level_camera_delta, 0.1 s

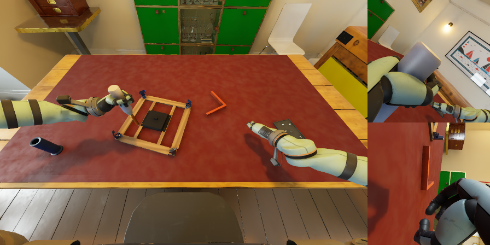R 326 481 288, 33 71 62, -80 -15 59, 2, tips 15 29 90, 15 50 91, 5 37 62. L -161 290 255, 87 -6 -49, -48 6 -87, 0, tips 30 -55 85, 17 -30 59, 5 -29 59. Base. Head 0 46. Camera 538, 0 84 55, 100 0 0

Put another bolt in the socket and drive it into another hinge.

R529500500490511510499t500501500i500499500m500500500 L450503500498492503500t499496498i501492486m500490488 B500500500 E499500
